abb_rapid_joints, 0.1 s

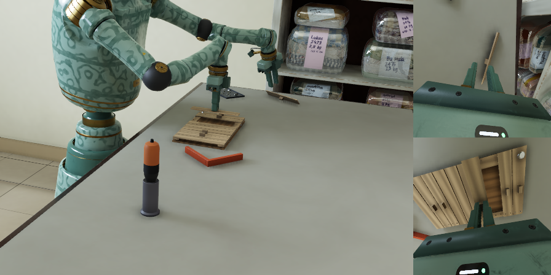R joints 62 11 -64 92 102 -132 116, 467 -24 80, 0 1 -100, 2 100 1, 7. L joints 61 43 -48 72 74 -107 20, 604 433 82, 19 30 -94, 50 79 35, 24. Torso joints 290. Base. Camera 900 -1831 643, -23 91 -34, 96 27 6
T_ROB_R: MoveAbsJ [62.3,11.3,-64.3,91.6,101.5,-132.2,116.3], vmax, fine, tool0;
T_ROB_R: g_MoveTo 6.5;
T_ROB_L: MoveAbsJ [60.9,42.7,-48.0,72.4,73.9,-107.1,19.7], vmax, fine, tool0;
T_ROB_L: g_MoveTo 23.5;
Set_torso [290.1];
Set_base [0.0,0.0,0.0];

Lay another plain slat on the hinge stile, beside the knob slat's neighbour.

T_ROB_R: MoveAbsJ [62.2,11.5,-64.2,91.8,101.5,-132.1,116.2], vmax, fine, tool0;
T_ROB_R: g_MoveTo 0.1;
T_ROB_L: MoveAbsJ [61.0,42.6,-48.1,72.5,73.9,-107.4,20.0], vmax, fine, tool0;
Set_base [0.0,29.9,-0.1];
